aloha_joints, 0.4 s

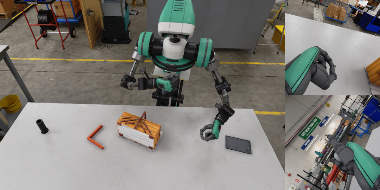R joints 52 15 -29 103 113 -50 44, 443 88 429, -62 75 22, 78 61 11, 0, tips 67 95 79, 22 33 71, 5 30 61, -11 28 58, -27 37 69. L joints 13 35 5 106 65 -54 38, 567 250 108, 22 -79 -58, -96 -29 3, 0, tips 18 -41 105, 19 -54 107, 6 -45 63, -10 -43 56, -22 -42 51. Torso joints 206. Base. Camera 1273 101 1053, -70 -19 -69, -26 97 -1
[0.233, 0.611, 0.094, 1.846, 1.137, -0.947, 0.657, 0.00, 0.018, -0.041, 0.105, 0.019, -0.054, 0.107, 0.006, -0.045, 0.063, -0.010, -0.043, 0.056, -0.022, -0.042, 0.051, 0.910, 0.263, -0.505, 1.796, 1.980, -0.875, 0.761, 0.00, 0.067, 0.095, 0.079, 0.022, 0.033, 0.071, 0.005, 0.030, 0.061, -0.011, 0.028, 0.058, -0.027, 0.037, 0.069, 0.206, 0.000, 0.000, 0.000]

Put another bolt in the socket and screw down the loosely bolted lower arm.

[0.268, 0.467, 0.039, 1.775, 1.492, -0.974, 0.415, 0.00, 0.018, -0.045, 0.103, 0.020, -0.049, 0.104, 0.006, -0.045, 0.063, -0.010, -0.043, 0.057, -0.021, -0.042, 0.051, 0.905, 0.263, -0.505, 1.794, 1.980, -0.879, 0.751, 0.00, 0.064, 0.096, 0.080, 0.022, 0.034, 0.067, 0.005, 0.032, 0.058, -0.011, 0.029, 0.056, -0.027, 0.038, 0.065, 0.206, 0.000, 0.000, 0.000]
